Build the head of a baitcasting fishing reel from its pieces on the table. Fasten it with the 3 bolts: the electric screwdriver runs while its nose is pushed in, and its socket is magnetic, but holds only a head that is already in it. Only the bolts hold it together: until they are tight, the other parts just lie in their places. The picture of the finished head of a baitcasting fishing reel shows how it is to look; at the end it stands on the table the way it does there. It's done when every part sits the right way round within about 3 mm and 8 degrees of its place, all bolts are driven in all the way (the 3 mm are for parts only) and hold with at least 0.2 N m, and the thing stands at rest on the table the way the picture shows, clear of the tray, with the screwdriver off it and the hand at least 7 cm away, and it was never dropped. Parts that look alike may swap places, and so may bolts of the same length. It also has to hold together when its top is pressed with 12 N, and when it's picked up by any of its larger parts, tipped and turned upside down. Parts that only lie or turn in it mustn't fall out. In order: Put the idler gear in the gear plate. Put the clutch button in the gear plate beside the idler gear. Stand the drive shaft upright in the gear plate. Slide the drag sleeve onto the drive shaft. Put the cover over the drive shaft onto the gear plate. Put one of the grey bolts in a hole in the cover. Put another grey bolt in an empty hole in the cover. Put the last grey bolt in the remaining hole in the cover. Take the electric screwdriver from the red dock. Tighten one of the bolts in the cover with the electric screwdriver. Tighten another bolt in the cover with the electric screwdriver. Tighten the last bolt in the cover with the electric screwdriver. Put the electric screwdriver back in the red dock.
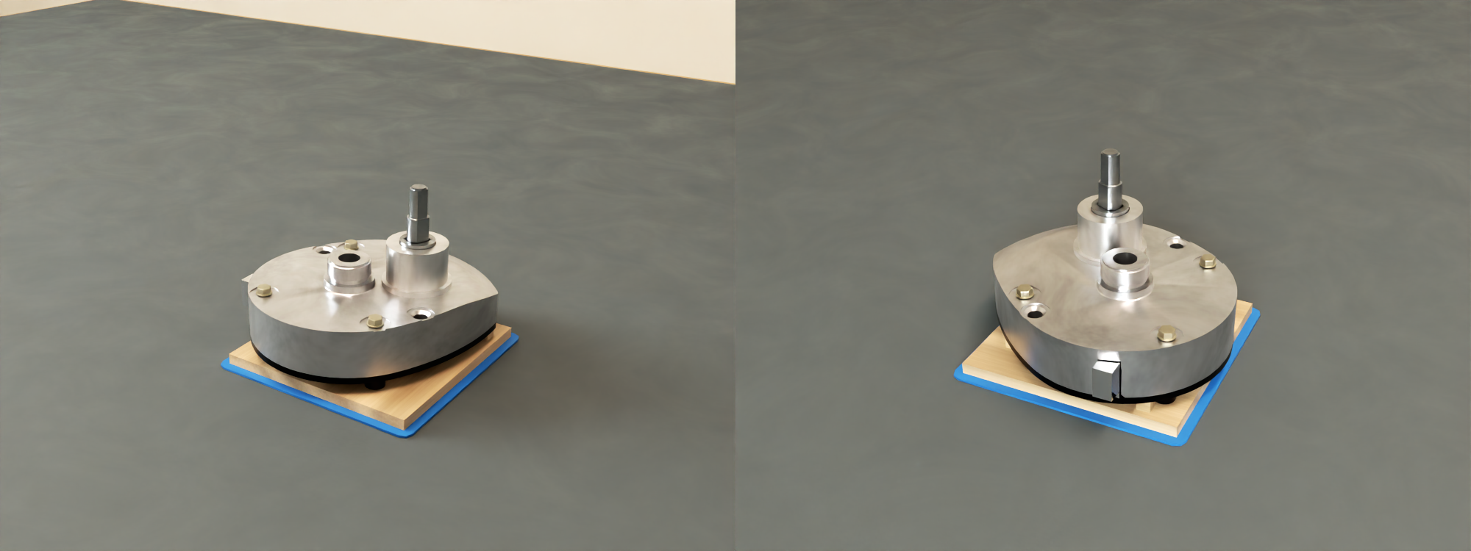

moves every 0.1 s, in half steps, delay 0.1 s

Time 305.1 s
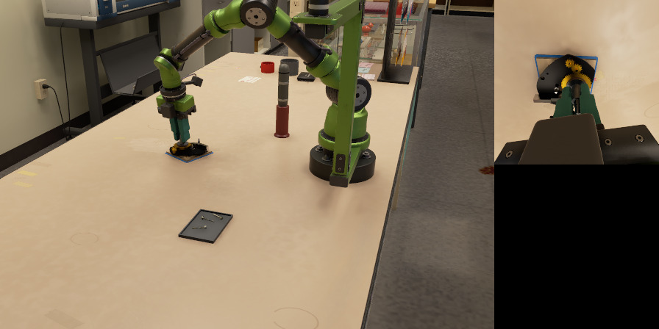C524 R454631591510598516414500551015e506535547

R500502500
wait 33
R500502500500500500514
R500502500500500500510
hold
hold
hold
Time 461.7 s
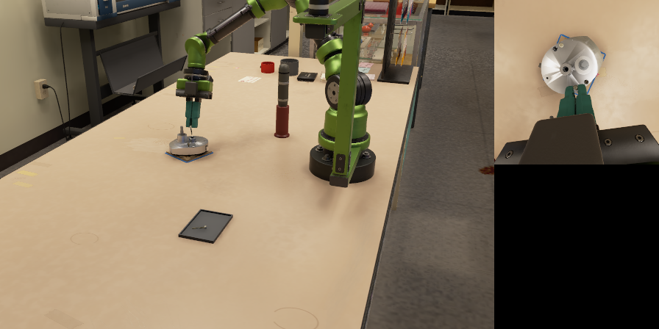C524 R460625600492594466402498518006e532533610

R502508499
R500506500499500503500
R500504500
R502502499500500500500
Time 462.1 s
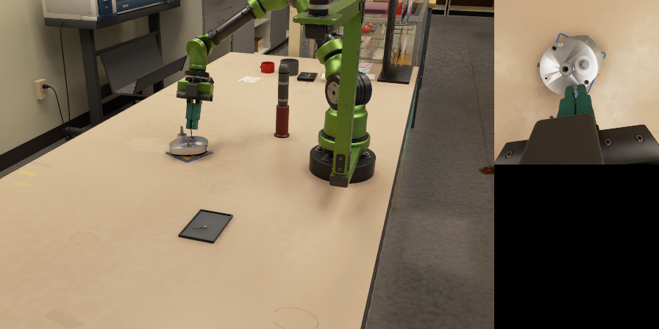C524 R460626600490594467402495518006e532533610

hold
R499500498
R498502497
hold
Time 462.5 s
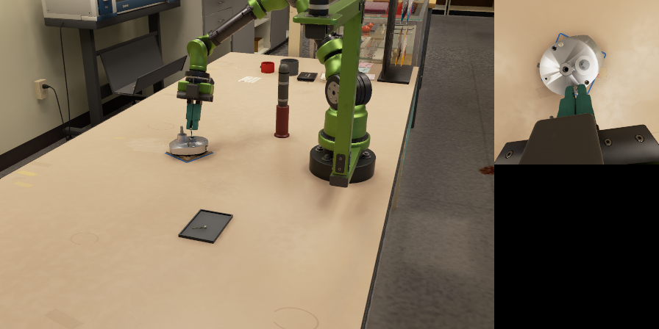C524 R460627600490594467402495518006e532533610

R499500496
R498500494
R499502496489500502500
R500502500474498505500
R499502503468498506500
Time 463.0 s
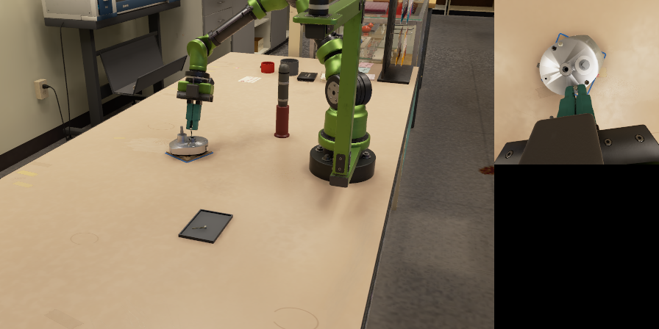C524 R460627600490594467402495518006e532533611

R499502503466498506500
R499502503468498506500
R499502503473500506500
R498502501479500504500
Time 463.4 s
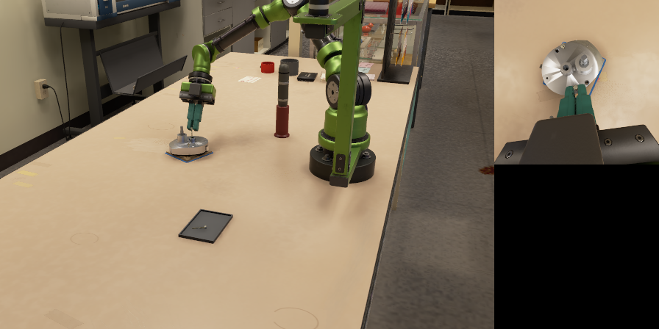C524 R460627601486582444402496518006e535543621

R500504500485500503500
hold
hold
R499500498
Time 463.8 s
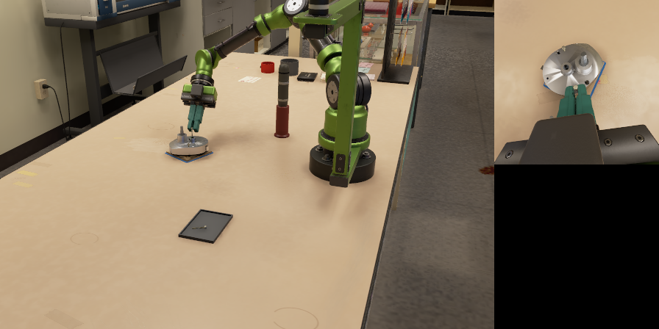C524 R461628602485575435402496518006e536548625

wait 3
R499500498498500501500
hold
R499504498
R499506498
R501508497
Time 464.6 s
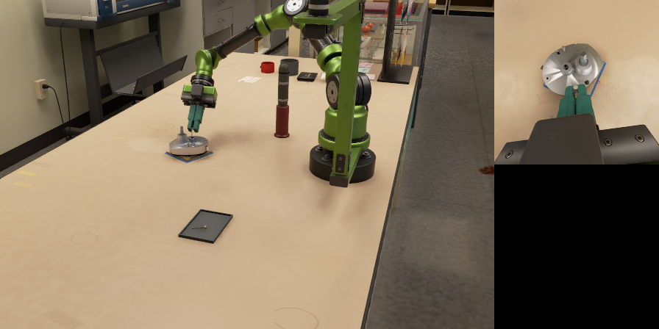C524 R460628602485574435402495518006e536548625

R501508497
R499508498
R499510498
R499510498500500500510
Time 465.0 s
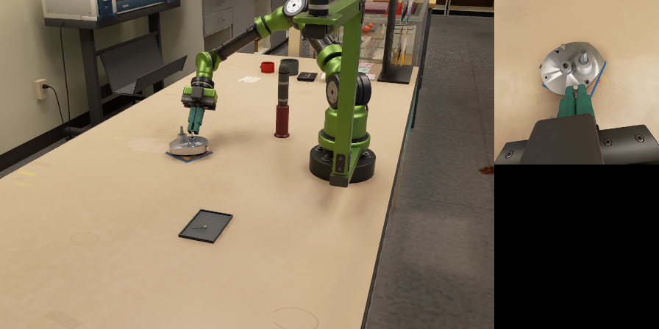C524 R460630602484574435402495518006e536549625

hold
hold
hold
hold
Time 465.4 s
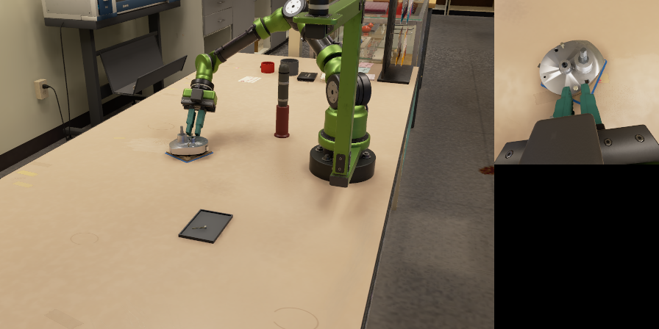C524 R460631601485574435402495518015e535550626

R501496502
R501488502500500500509
R500470500
R500452500500500500505
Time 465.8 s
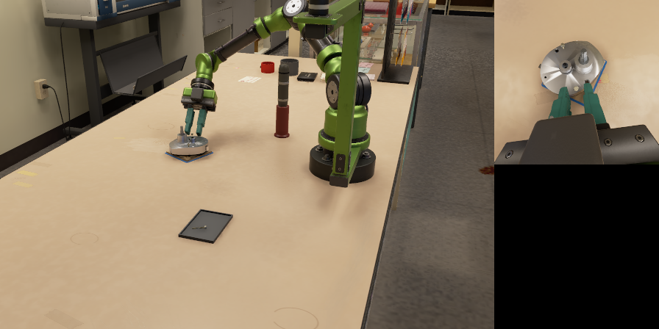C524 R460630601484574435402495518025e536549625

R501450502
R500458500
R500476500
R500492500
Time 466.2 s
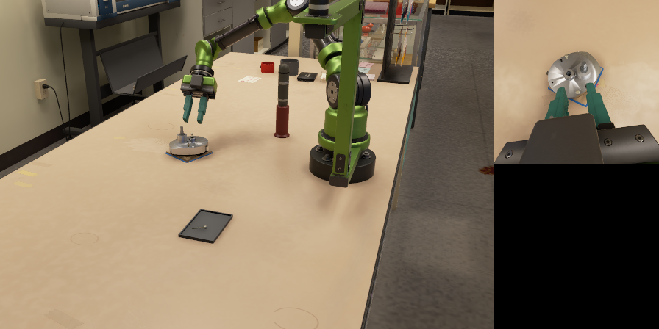C524 R460620601484574435402495518030e538544623

hold
hold
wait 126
R498496497501498502500
R496490491505496504500
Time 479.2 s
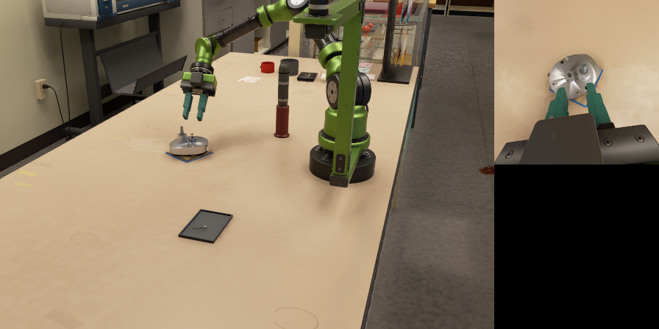C524 R460619601484574435402495518030e538543623

R491482482510494508500
R484474472515492512504
R482468457520486516500
R478464448523482521500
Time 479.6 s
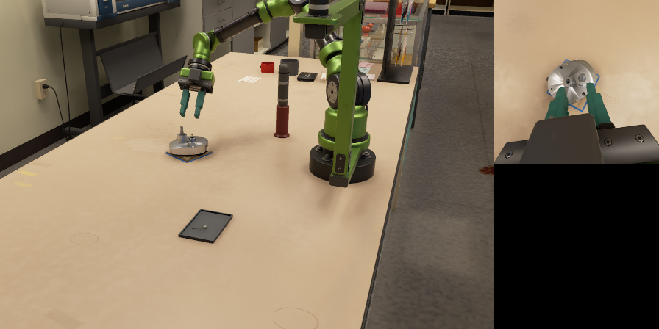C524 R458615598483578440402488513030e538539619

R475464440524480522500
R474470435526480521500
R477474432524478522500
R481476427523476521500
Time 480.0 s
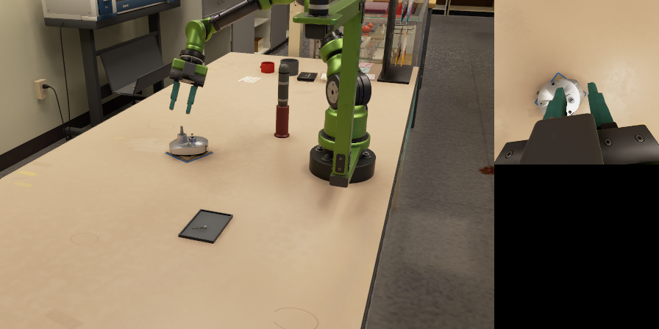C524 R453608585478585452404472495034e538530610

R483480423522476519500
R486482421520476520500
R489484421520474520500
R492486419519474518500
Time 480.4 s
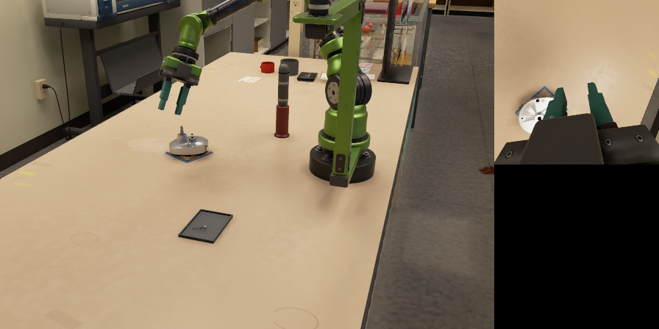C524 R449603568472588463413460472034e537523600

R497490416519476518500
R502492415519476518500
R505494416518474517500
R510498417518474517500
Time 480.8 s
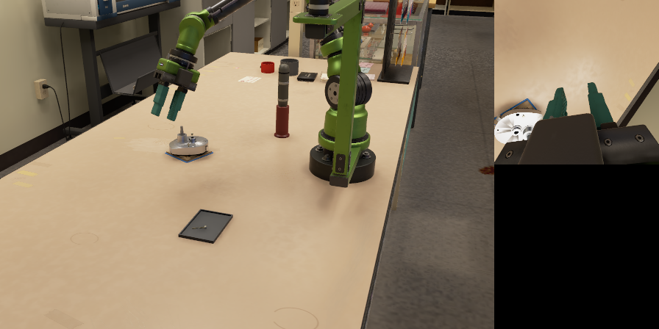C524 R448601549466589470427455449034e535519590

R516502418519476518500
R521504419519476518500
R525506421521476517500
R526510423521476517500
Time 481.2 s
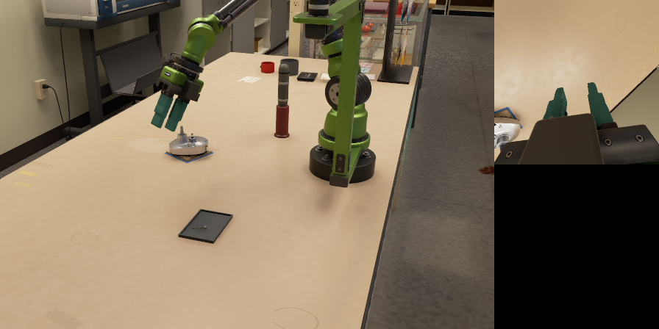C524 R451601531459588476445455430034e536515578

R528514426520476520500
R532518429520476520500
R536522431523476521500
R540526433523478521500
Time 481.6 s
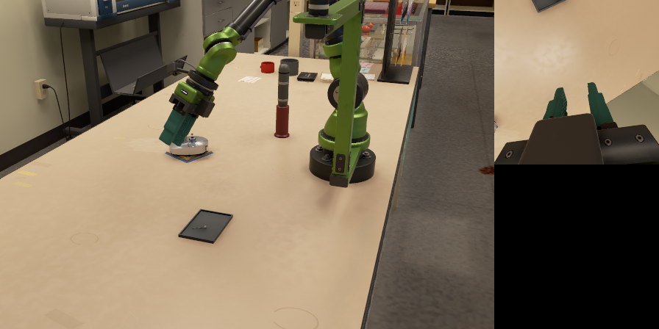C524 R458604514450585482465462414034e537513565

R543530438521480522500
R542536444523480523500
R540540448524482525500
R538546452524482525500
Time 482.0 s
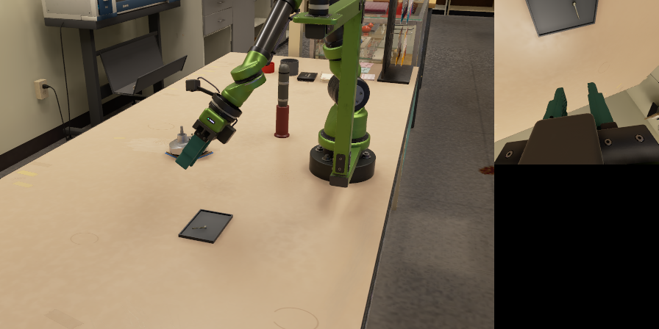C524 R467611500439578488486474404034e536514554

R535550455524484525500
R533556462522486526500
R528554470517490522500
R522548476514492517500e467546438
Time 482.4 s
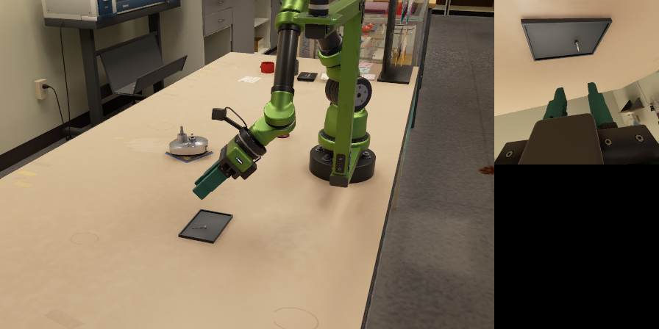C524 R475622491426567493501491400034e527521540

R515538483510494512500e469542456
R511528491507496507500
R507514496e487518484
R502504499501500502500
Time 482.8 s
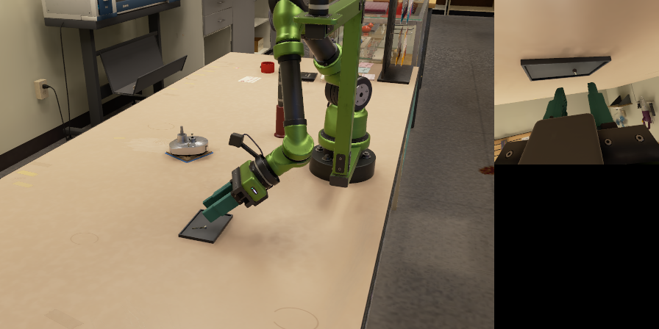C524 R479631487420560495506499400034e521529529

hold
hold
hold
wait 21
R497502499e491506504
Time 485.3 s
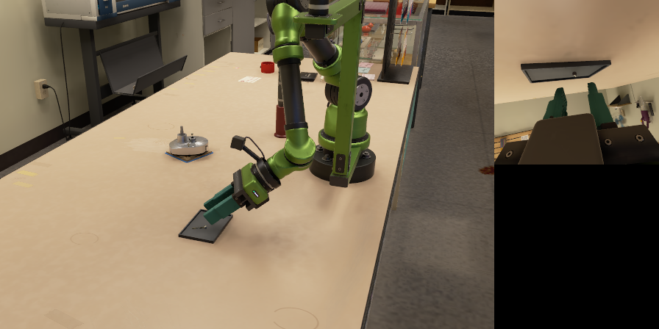C524 R479631486419559495506500400034e520530529

R497506499500500500493
R496508501500502500500
R494510499500502500492
R494510499500502500500
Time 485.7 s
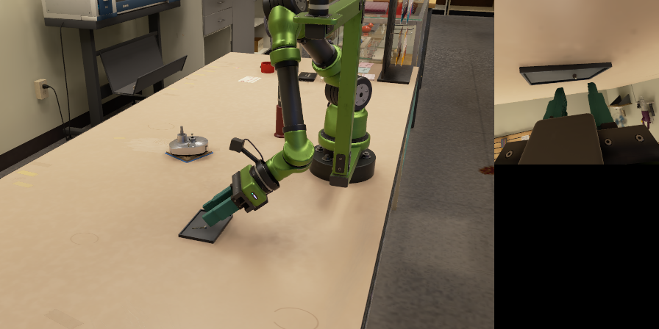C524 R478633486419559496505500400034e519532529

R494510499500502500492
R494512499
R496512501500500500496
R494512502
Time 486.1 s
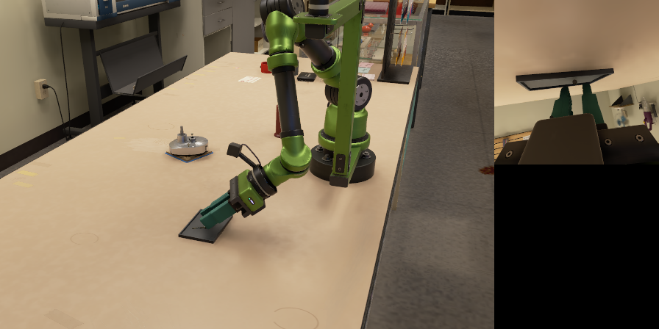C524 R477635486419559497504500400015e517534527

R493510500
R496508501
hold
hold
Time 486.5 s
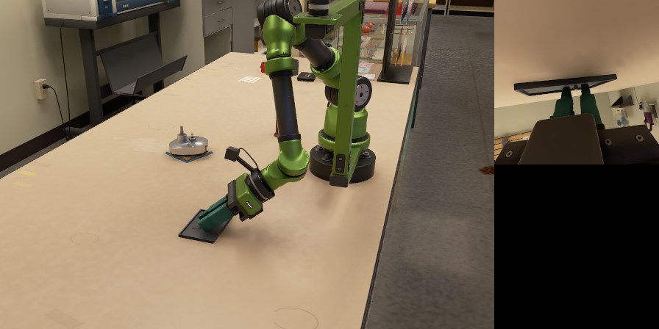C524 R476637486419559497504500400015e516535526

R500502500
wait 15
R500502500499502498500
R499502498499502498493
hold
hold
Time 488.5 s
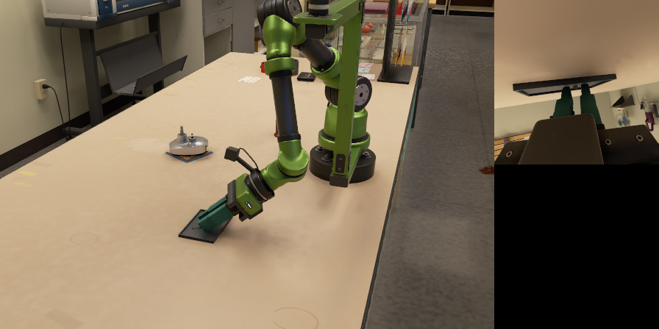C524 R476637486419559497503499400015e516535526

hold
R502502499500500500497
hold
R500502500
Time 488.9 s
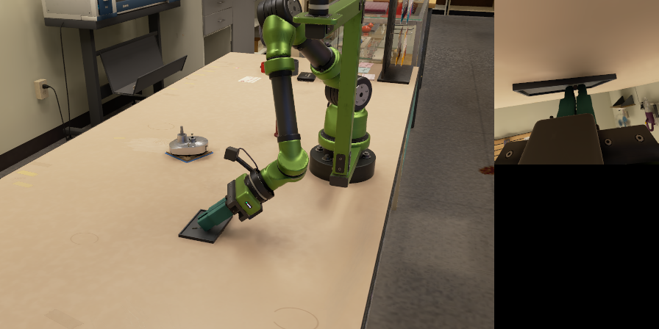C524 R476637486419559497503500400007e516536526

R500498500
R500494500
R500482500
R500470500
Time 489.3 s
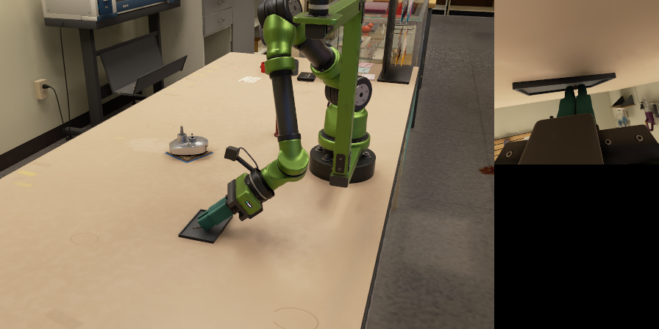C524 R476637486419559497503500400006e516535526

R500468500
R500476500
R499486498
hold
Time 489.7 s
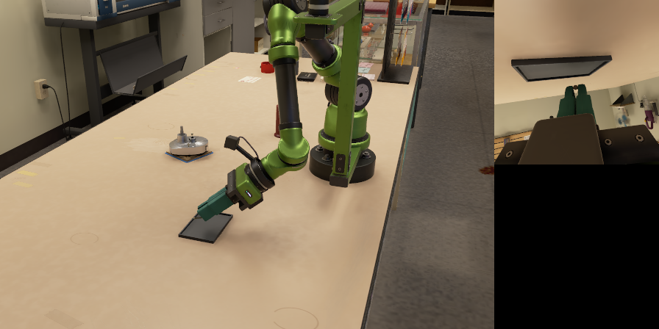C524 R476631486420559497503499400006e519531530

hold
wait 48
R501496504499500498500
R498488508497502495500
R498480518494506487500
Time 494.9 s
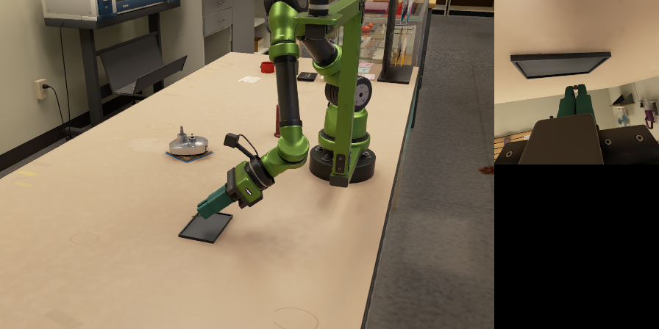C524 R476630486420560497503499400006e520530530

R499474527491508482500e507468558
R495468539486512478500
R493464552482516473500
R493464562480520470500
